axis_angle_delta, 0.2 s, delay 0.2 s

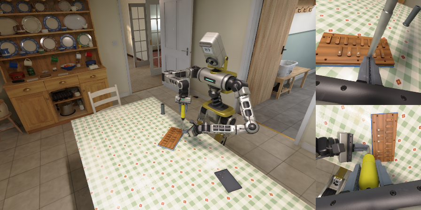R 403 30 283, 0 1 -100, 64 -77 0, 32. L 395 39 89, 26 -82 -51, -95 -31 1, 2. Base. Camera 1138 885 936, -46 -76 -47, -84 54 -5

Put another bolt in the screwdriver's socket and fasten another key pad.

right position: -0.1 0.1 0.1; rotation: 0.00 0.00 -1.00 6.6; gripper: 0.0
left position: 0.0 0.0 0.1; rotation: -0.88 -0.48 -0.01 0.2; gripper: 0.0
base: 0.0 0.0 0.0
